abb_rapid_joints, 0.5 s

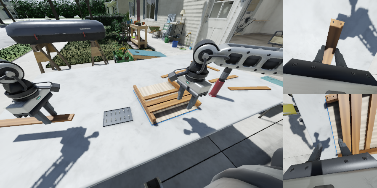R joints 115 77 -109 125 -82 91 -44, 340 -310 128, 0 0 -100, 100 3 0, 52. L joints 96 49 -97 94 -86 87 -58, 478 244 95, 0 -1 -100, -97 23 -1, 32. Torso joints 302. Base. Head -20 40. Camera 120 -29 425, 72 -26 -64, -34 -94 0
T_ROB_R: MoveAbsJ [115.4,77.0,-109.2,125.1,-81.8,91.3,-44.1], vmax, fine, tool0;
T_ROB_R: g_MoveTo 52.2;
T_ROB_L: MoveAbsJ [96.0,49.0,-96.8,94.2,-86.2,87.1,-58.3], vmax, fine, tool0;
T_ROB_L: g_MoveTo 32.2;
Set_torso [301.6];
Set_base [0.0,0.0,0.0];
Set_head [-19.9,39.9];

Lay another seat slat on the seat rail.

T_ROB_L: MoveAbsJ [97.7,48.9,-95.8,94.0,-84.9,89.6,-58.4], vmax, fine, tool0;
T_ROB_L: g_MoveTo 0.0;
